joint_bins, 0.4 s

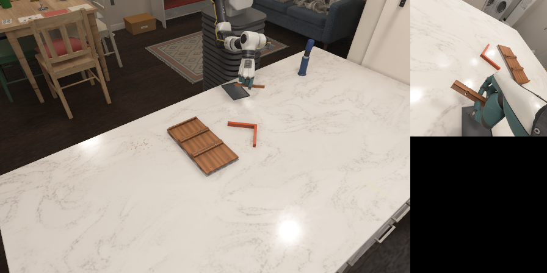R joints 39 17 80 -3 -89 38, 589 -401 70, -5 10 -99, 72 -69 -10, 6, tips 17 31 107, 18 60 108, 7 45 63, -10 43 56, -22 42 51. Torso joints 276. Base. Camera 1451 -1279 832, -61 43 -67, 58 81 -1

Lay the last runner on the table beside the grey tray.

128 128 128 129 128 128 0 128 128 128 128 128 128 128 128 128 128 128 128 128 128 128 128 115 193 127
